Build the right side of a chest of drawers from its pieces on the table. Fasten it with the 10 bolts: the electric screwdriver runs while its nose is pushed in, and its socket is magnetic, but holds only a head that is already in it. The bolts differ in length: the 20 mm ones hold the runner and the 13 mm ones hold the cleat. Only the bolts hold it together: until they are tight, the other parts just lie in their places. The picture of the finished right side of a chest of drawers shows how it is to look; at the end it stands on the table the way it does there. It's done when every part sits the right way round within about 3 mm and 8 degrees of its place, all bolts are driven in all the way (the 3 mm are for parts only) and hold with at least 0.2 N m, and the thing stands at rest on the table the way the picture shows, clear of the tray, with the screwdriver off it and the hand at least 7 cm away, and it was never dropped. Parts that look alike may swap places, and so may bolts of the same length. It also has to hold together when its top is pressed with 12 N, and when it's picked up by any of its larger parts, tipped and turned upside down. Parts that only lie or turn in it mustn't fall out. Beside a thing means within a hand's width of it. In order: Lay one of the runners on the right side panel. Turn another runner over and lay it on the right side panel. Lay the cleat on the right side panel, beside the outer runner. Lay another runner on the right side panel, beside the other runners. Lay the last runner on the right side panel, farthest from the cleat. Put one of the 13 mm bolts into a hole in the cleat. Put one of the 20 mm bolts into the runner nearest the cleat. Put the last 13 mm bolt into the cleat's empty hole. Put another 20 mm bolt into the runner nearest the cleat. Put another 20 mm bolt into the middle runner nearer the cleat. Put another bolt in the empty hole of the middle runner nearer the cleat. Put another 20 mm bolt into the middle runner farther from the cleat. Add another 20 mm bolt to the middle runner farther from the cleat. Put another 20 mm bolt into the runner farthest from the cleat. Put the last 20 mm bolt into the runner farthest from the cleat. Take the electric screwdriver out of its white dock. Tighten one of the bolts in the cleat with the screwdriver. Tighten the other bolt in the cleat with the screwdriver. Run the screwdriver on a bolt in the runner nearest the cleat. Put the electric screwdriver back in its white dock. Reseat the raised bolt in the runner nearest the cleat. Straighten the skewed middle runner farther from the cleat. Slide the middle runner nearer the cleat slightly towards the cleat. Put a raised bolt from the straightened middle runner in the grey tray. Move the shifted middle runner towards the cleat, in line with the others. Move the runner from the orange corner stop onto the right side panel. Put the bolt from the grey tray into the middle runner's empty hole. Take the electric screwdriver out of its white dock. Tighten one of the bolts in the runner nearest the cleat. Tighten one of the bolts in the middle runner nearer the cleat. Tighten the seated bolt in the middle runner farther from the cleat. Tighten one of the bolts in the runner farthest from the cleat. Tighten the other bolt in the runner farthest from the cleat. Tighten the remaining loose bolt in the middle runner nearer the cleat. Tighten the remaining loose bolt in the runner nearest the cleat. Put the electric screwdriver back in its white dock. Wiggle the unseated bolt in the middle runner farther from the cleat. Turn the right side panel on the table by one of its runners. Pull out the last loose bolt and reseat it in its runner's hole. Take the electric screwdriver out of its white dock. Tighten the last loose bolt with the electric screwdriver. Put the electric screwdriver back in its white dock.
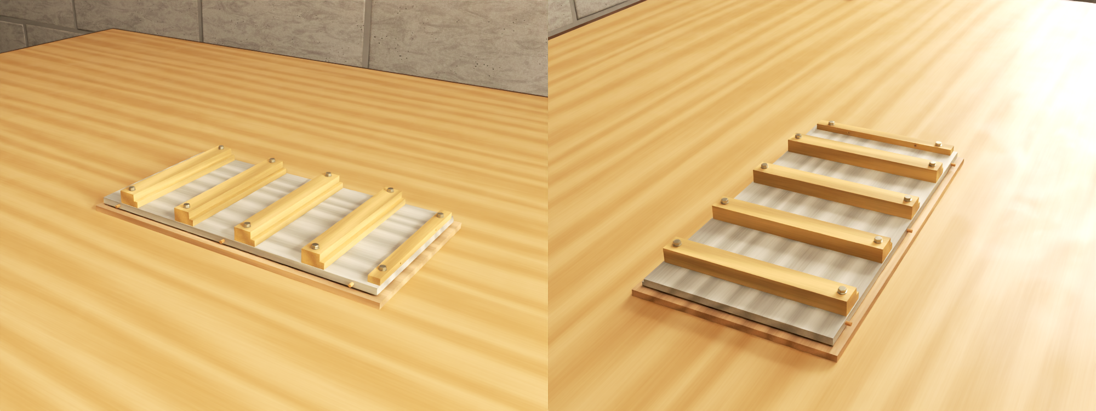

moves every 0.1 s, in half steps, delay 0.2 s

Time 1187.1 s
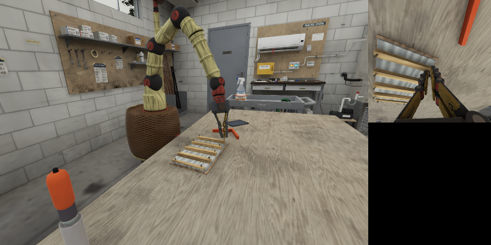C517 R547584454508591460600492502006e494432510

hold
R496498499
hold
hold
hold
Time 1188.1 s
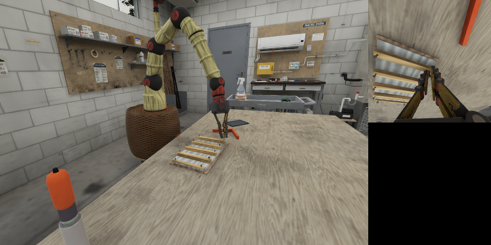C517 R547585454508591460600492502006e494432510

hold
hold
R496498499
hold
R498500499
R499500502
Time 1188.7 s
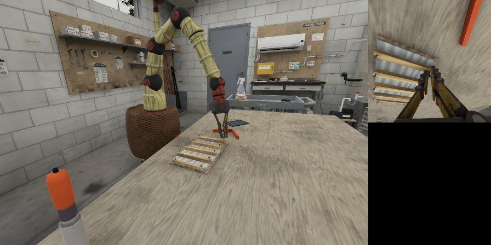C517 R547585454508591460600492502006e494432510

hold
hold
hold
hold
hold
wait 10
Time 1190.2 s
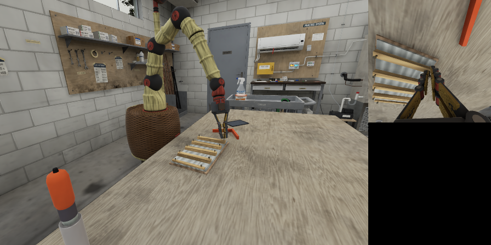C517 R547585454508591460600492502006e495433510

R498498499
R498500499
R497502501
R497504501
R497502501500498500515
R498500499500498500507
R498498499500500500500
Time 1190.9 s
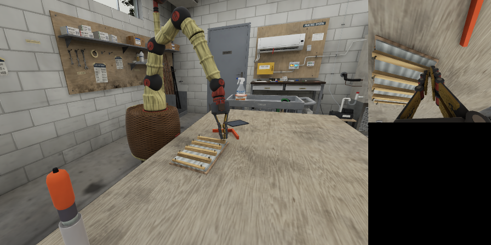C517 R547586454508591460600493502006e495433510

hold
hold
hold
hold
hold
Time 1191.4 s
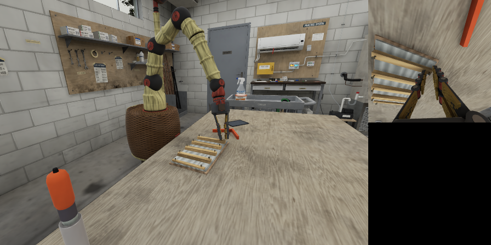C517 R547586454508591460600493502014e495433510

R498494499
R498486499
R498476499
R499462502
R500450504
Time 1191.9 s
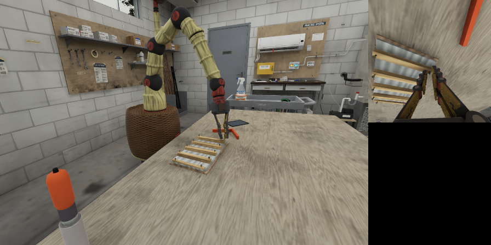C517 R547585454508591460600493502013e495433510

R501444503
R497448501
R498462499
R498476499
hold
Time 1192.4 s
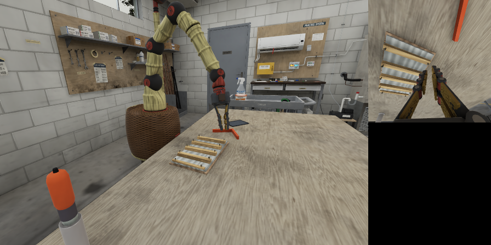C517 R547573454508591460600492502013e489426514

R498494499
hold
hold
hold
hold
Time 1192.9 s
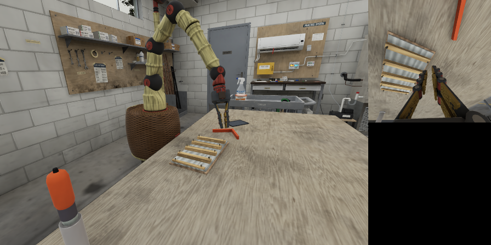C517 R547571454508591460600493502013e488424515

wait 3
B500494500
B500482500
B501467500
B502454500
B502446500
B501444500
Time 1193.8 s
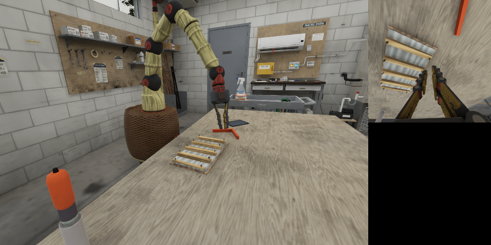C517 R545571448507591459600493502013e485424508

B501448500
B501457500
B501471500
B500487500
hold
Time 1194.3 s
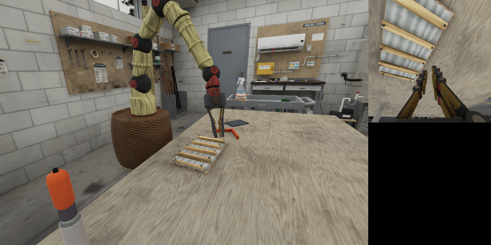C517 R534571422508591460600492502013e474424483

hold
hold
R496498494
hold
hold
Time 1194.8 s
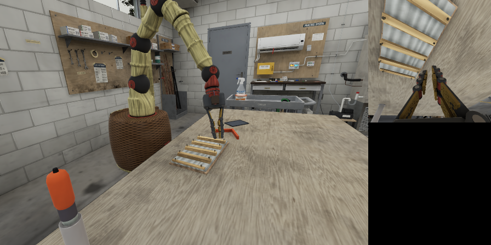C517 R533571420508591460600493502013e473424480

hold
hold
hold
hold
hold
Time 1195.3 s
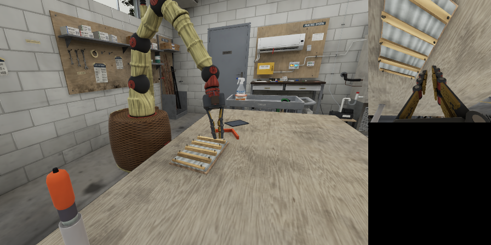C517 R533571420508591460600493502013e473424480

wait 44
R496494499500500500513
R492486493
R484474485502502501526
R475460476504504500500
R468448466504506500534
R461438457504506500500
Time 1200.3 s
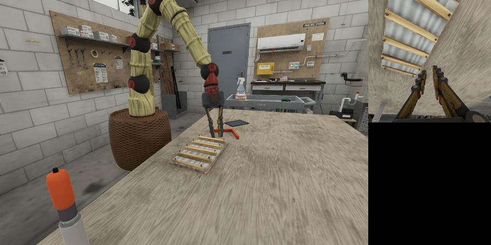C517 R530566417507592461600493501027e469422480

R456430453504508501529
R454428452506508502500
R456430453506508502524
R457428451506508502500
R455430449506508502508
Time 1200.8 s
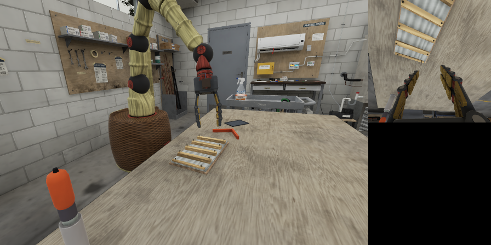C517 R520551406505593465600493495068e459416481

R454438446504508501500
R449452442506508500500
R443464437506508500500
R436478433508510501500
R431488429507512503500
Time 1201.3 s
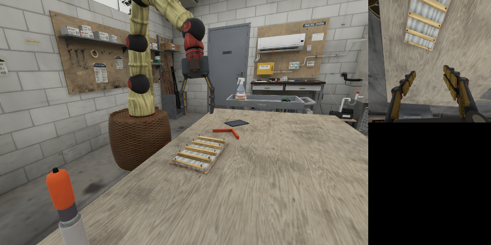C517 R508535391503595470599493488080e451413481

R428494425506512500500
R426496425506512500500
R426494425508512501500
R426492425508512501500
R425492422506512500500
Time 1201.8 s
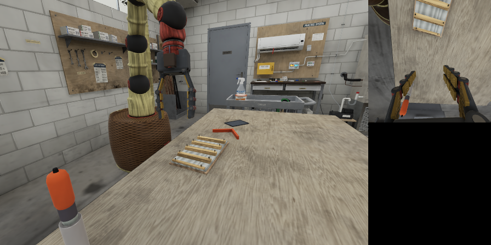C517 R489533371500598478597495477080e448416470

R424494420506510500500
R425496422506510500500
R427496423506512500500
R429492424507512498500
R429486424507512498500
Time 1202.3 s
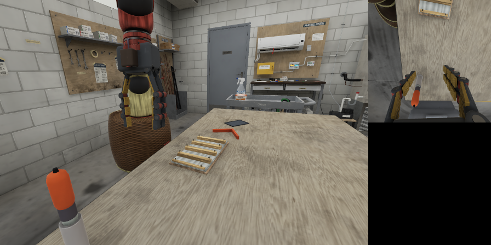C517 R469533350499599486595496468080e445422453

R429484424506512500500
R428484425506510500500
R431486429507510498500
R434490432507510498500
R443496442504508500500
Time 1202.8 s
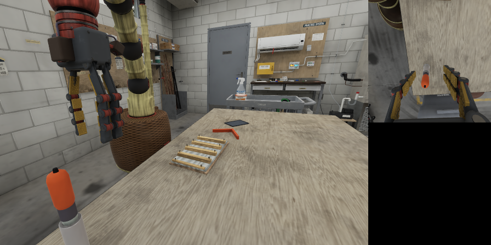C517 R451530328500600494591498458080e439434435

R458504458503506499500
R475508476
R489508489500502500500
R497506497
hold
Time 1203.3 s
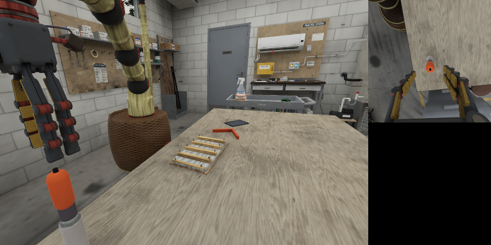C517 R439531316501600499588499453080e433447421

hold
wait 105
R499496504500500500492
R500500504
R500506504500500500484
R500516504
